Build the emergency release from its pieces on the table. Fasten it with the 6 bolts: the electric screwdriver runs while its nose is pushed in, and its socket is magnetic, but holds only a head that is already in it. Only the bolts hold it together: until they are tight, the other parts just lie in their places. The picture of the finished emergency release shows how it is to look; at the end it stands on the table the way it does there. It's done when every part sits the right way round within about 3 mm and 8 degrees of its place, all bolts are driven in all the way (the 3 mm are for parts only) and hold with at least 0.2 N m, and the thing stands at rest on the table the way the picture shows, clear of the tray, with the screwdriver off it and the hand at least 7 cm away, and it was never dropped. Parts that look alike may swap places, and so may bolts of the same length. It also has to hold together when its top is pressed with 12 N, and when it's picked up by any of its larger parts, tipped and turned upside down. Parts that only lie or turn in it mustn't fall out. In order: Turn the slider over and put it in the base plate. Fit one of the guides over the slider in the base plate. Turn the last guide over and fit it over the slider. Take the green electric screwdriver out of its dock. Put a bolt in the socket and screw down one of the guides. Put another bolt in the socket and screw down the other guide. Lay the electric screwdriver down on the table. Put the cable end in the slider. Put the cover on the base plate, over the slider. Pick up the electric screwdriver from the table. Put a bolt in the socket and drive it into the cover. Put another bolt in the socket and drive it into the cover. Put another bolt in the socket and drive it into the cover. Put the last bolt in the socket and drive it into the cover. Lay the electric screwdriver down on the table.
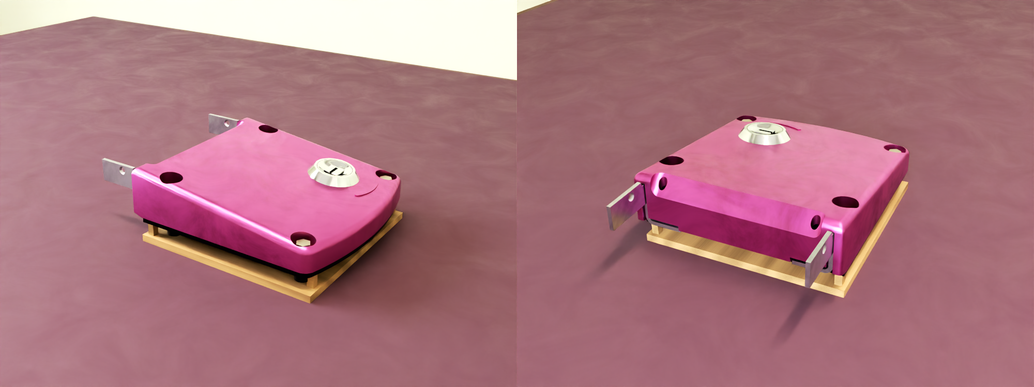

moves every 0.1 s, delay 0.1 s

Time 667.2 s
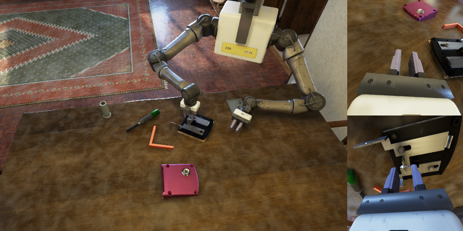C551 R516753459498600499589501455031e473710529 L575759441444527422418497557021e684736466

R500493500
hold
hold
hold
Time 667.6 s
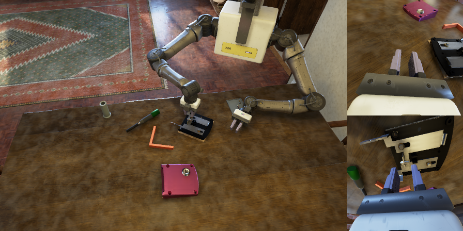C551 R516750459498600499589501455031e473709529 L575759441444527422418497557021e684736466

hold
R500500500
R500497500 L500497500
R500491500e500489500 L500491500e500490501
R500484500e500481500 L500484500e500482501
R500478499e500476500 L500478499e500476501
R500474500e500473500 L500474500e500473501
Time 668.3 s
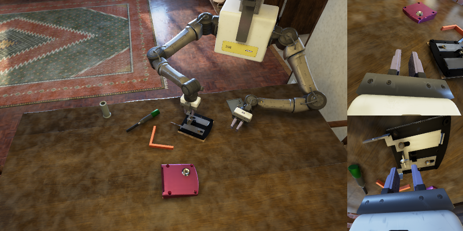C551 R516747459498600499589501455031e473705528 L575755441444527421418497557021e685732466

R500469500e500469500 L500469500e500469500
R500466500e500466500 L500467500e500465501
R500465500e501465501 L500466500e500463503
R500467500e502466501 L500467500e500463505
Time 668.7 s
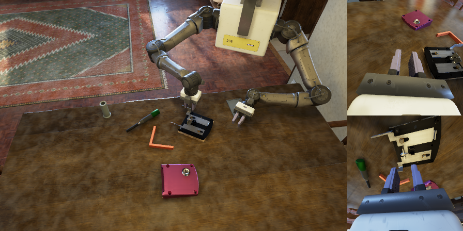C551 R516734459498600499589501455031e472692528 L575742441444527422418497558021e685720465

R500469500e503468502 L500469500e499465507
R500473500e503472502 L499473500e499468508
R500479500e503478503 L499479500e499472509
R500486500e504485503 L500486500e499479510
